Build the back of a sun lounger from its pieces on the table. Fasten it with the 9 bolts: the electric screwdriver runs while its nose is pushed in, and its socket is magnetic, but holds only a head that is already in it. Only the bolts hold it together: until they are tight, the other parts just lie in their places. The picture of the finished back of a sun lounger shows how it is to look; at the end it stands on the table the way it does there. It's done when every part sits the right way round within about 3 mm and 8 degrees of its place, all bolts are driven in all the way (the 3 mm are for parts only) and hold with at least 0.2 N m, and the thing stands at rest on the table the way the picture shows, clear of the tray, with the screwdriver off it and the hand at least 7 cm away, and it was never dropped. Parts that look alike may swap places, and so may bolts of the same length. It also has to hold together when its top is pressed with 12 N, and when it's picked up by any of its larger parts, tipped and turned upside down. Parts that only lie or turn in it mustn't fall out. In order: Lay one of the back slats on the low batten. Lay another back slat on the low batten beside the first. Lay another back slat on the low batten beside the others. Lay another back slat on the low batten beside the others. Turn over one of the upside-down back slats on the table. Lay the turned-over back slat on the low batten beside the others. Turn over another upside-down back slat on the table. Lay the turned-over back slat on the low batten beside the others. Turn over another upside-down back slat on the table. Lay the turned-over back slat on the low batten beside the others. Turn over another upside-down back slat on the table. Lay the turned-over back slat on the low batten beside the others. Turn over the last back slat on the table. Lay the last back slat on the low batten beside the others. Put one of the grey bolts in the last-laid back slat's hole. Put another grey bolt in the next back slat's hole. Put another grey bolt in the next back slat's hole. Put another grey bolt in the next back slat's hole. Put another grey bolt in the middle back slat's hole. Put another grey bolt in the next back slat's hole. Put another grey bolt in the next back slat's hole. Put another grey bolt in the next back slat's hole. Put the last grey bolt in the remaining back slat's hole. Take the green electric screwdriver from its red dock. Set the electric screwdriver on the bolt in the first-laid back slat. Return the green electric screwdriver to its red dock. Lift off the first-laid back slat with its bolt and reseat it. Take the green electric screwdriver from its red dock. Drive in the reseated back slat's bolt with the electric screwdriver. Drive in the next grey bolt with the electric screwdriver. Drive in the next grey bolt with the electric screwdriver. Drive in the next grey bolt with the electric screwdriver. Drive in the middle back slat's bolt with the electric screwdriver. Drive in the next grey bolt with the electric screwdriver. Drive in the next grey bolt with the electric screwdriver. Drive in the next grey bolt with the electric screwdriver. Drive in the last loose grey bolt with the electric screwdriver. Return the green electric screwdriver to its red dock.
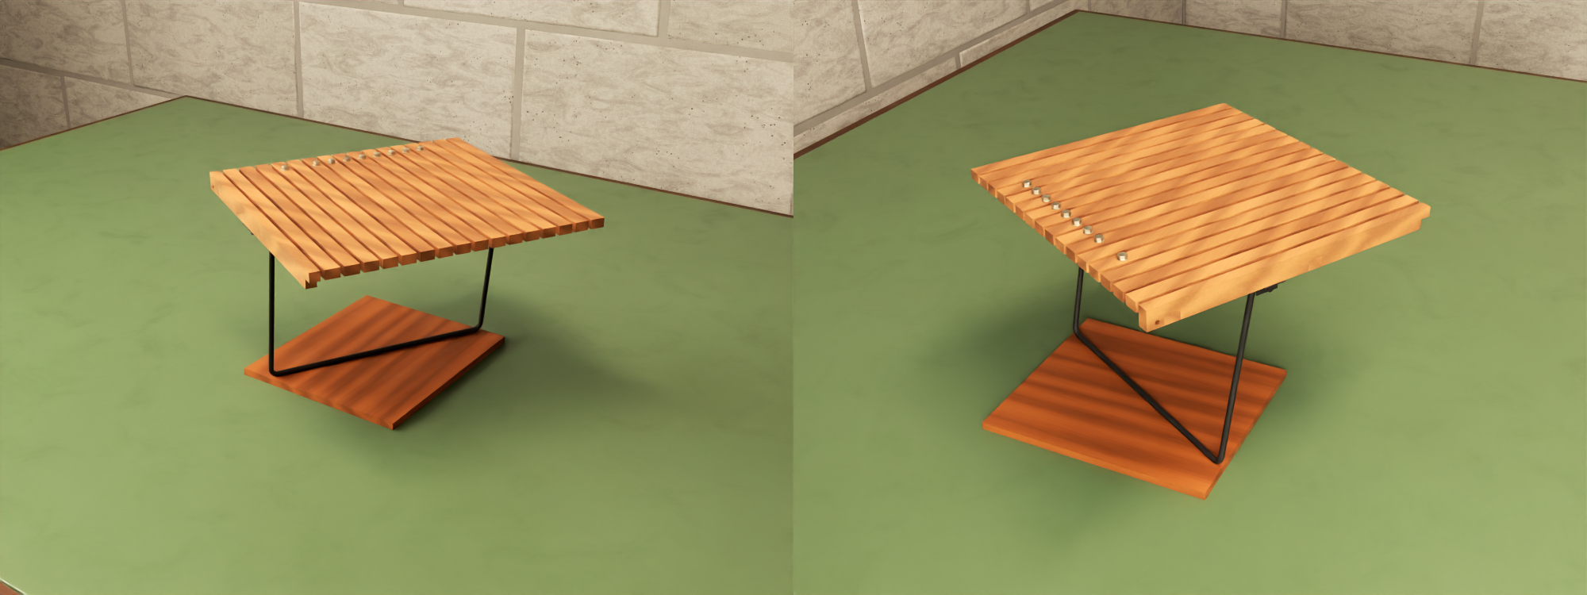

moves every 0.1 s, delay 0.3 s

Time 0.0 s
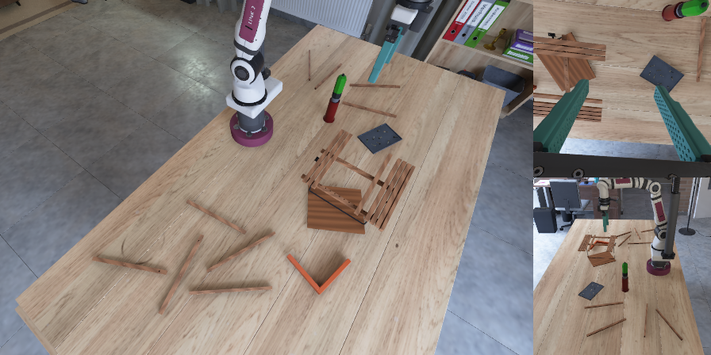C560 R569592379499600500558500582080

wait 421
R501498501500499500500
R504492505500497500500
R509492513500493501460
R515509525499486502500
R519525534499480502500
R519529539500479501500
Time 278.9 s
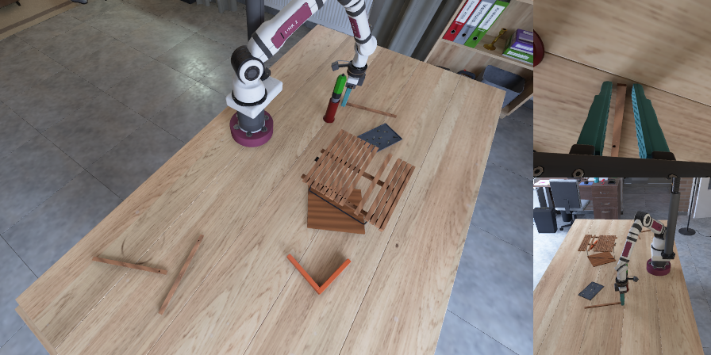C560 R586681448499600500536500593024

hold
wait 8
R500493500
R499480500500501500500
R497466503503504503500
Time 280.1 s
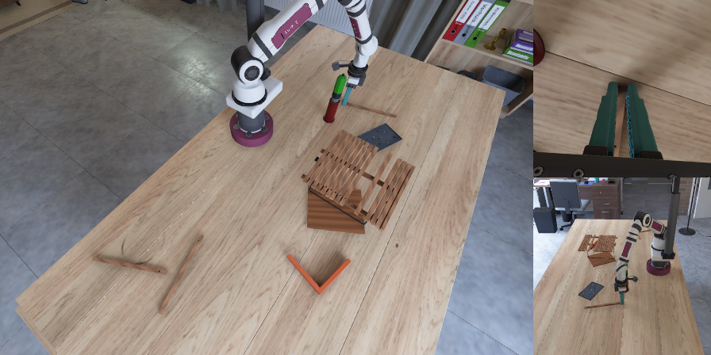C560 R586681448499600500536501593010

R494456508508509508500
R491452513513512513500
R489450520517512516500
R488450526521511517500
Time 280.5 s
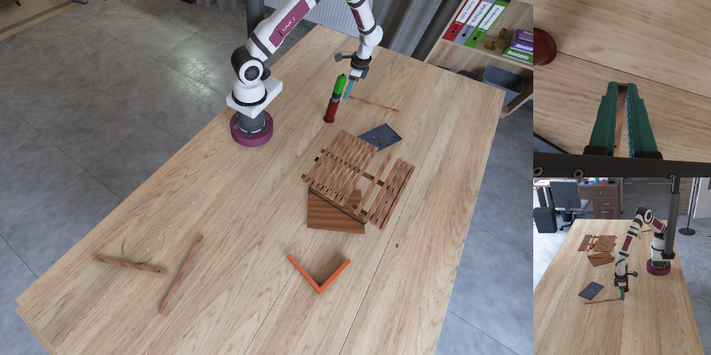C560 R585673449497600502539499592010

R487450529524510518500
R486450531527509519500
R485451531529508521500
R482456528529508523500
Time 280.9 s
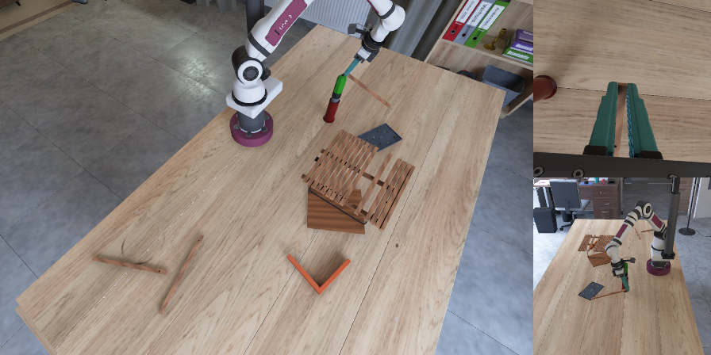C560 R580648458477592532557486581010

R478462523529508526500
R479466517528509527500
R487469511527511527500
R504477507527512526500
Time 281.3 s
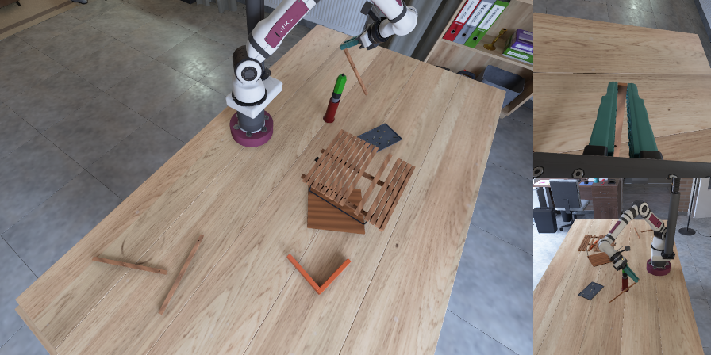C560 R572629471459560568573477564010

R526487503527514523500
R542499497526515519500
R548511492523515515500
R546519488519515512500
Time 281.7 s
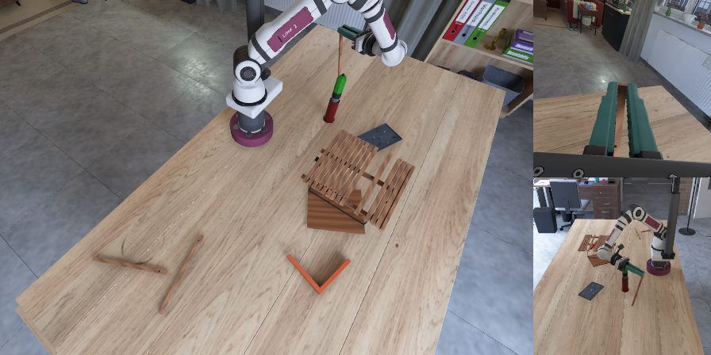C560 R571617475459511590589487543010

R540522486516515509500
R530520485512512507500
R518517487507508504500
R509514488
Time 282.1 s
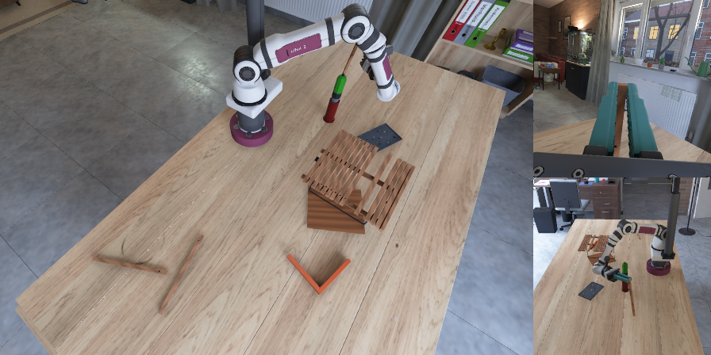C560 R590622471479475595598496520010

R504512489
R503511487497501500500
R503512484493501500500
R502514481487500499500
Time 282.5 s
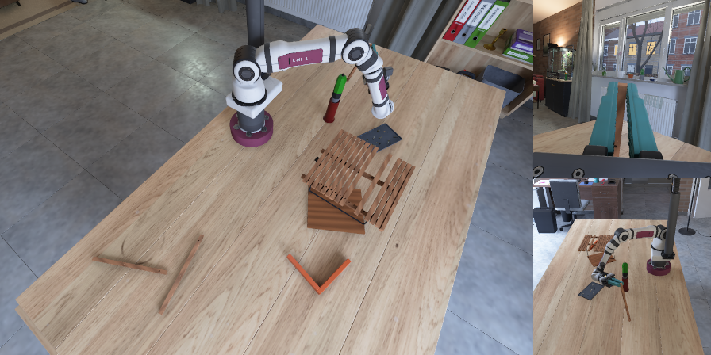C560 R597629466489466593599499511010

R502515478482500498500
R502516475476500497500
R503518473471500497500
R504519473467500497500
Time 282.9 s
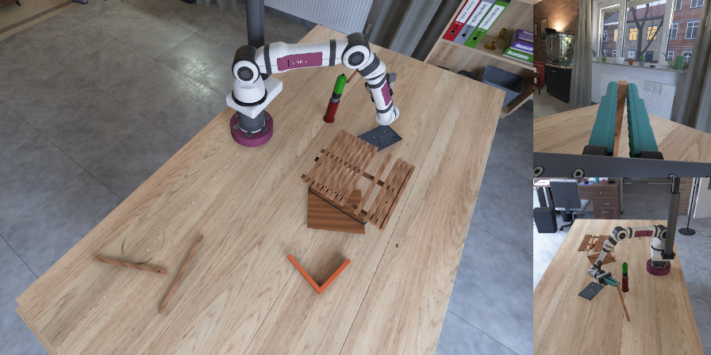C560 R598634458490478597599500511011

R503521473464500496500
R502522474462500496500
R501522477461500496500
R501523479461500496500
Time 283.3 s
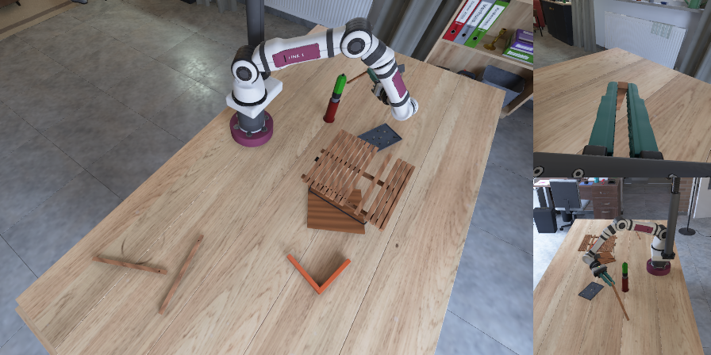C560 R599642446489523597599500511011

R502524480460500496500
R502526481460500496500
R501527483461500496500
R499528486461499496500
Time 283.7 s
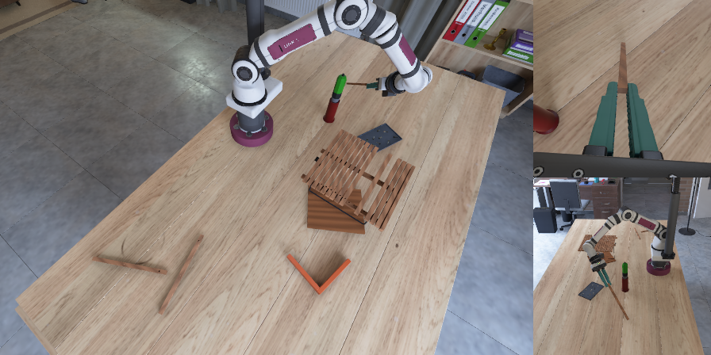C560 R600652436492572568599501510011

R499528488462499496500
R500527491466500497500
R501525494472500497500
R500522496479500497500
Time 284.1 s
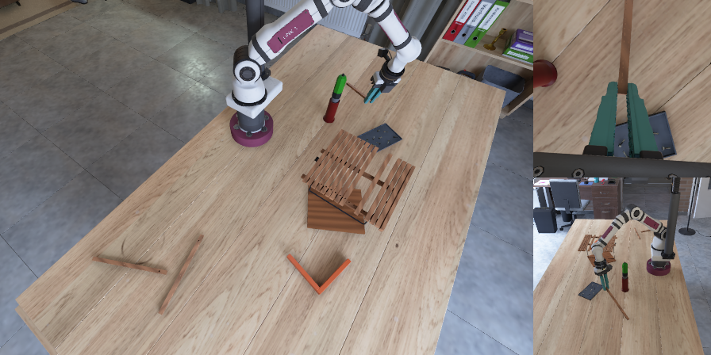C560 R600663428497598518599501510011

R499519497486499498500
R499517498490499499500
R499515499492500500500
R499513500495500500500
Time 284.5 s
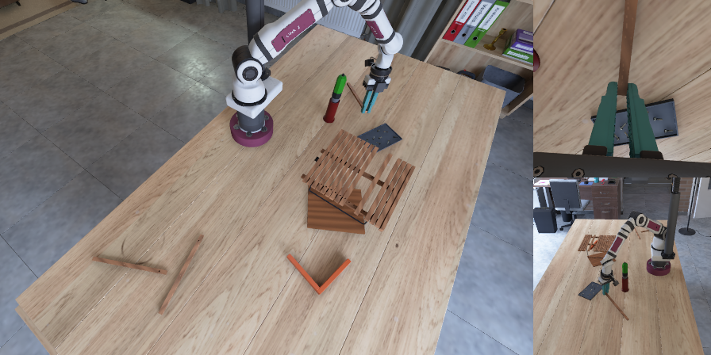C560 R601673426502598481600500510011

R500509500497500500500
R500505500498500500500
R499503500
R500502500499500499512
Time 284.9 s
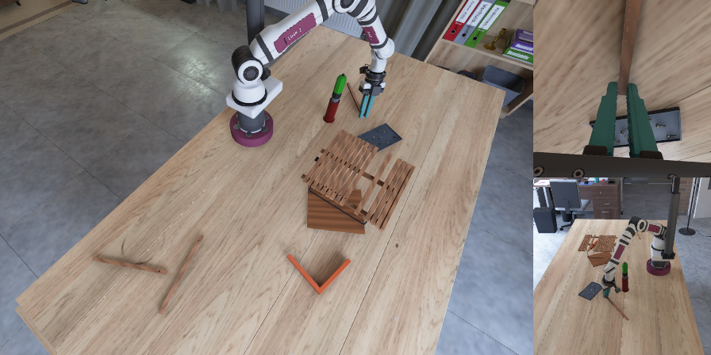C560 R601680425502596471600501510011

hold
R500500500500500500500
hold
hold
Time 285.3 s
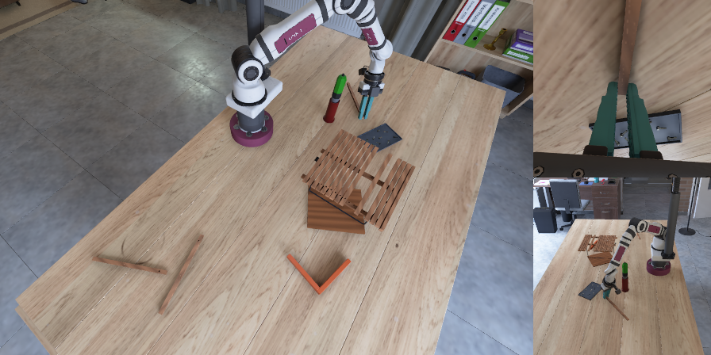C560 R601681425503595470600500510011

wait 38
R502494501
R506482503500500498500
R515472508502500496505
R525466514505501493500
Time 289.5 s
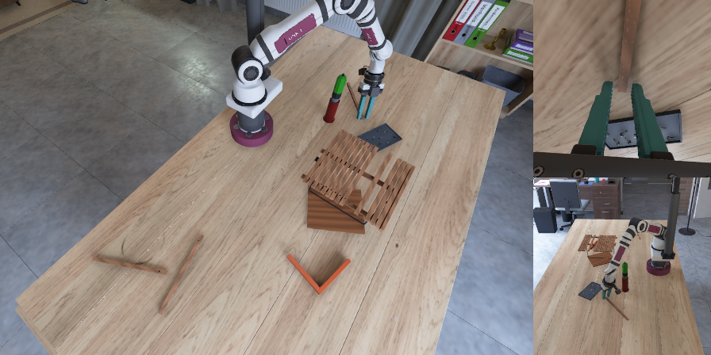C560 R601680425502595470600501510022

R527462520507501490500
R523458524508501490500
R519456526508500491497
R515456527508499492500
